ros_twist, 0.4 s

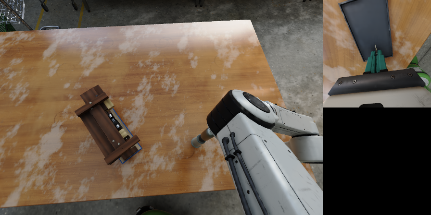R 689 -179 26, 0 0 -100, -66 -75 0, 6. Base. Head 20 68. Camera 496 214 705, 35 13 -93, 34 -94 0

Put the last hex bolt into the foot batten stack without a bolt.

twist: {linear: {x: -0.015, y: 0.041, z: 0.094}, angular: {x: -0.01, y: 0.01, z: 0.25}}
gripper: {position: 0.000}
cmd_vel: {linear: {x: 0.000, y: 0.000}, angular: {z: 0.000}}
head: {pan: 0.00, tilt: 0.00}
